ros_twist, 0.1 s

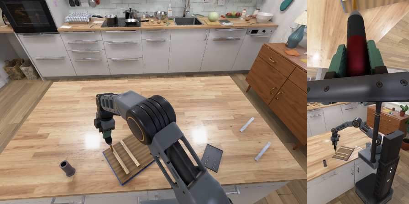R 481 372 213, -14 21 -97, -83 -56 0, 35. Base. Camera 23 161 829, 73 -5 -68, -7 -100 0

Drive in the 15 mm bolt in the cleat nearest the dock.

twist: {linear: {x: 0.000, y: 0.000, z: 0.000}, angular: {x: 0.00, y: 0.00, z: 0.00}}
gripper: {position: 0.025}
cmd_vel: {linear: {x: 0.000, y: 0.000}, angular: {z: 0.00}}
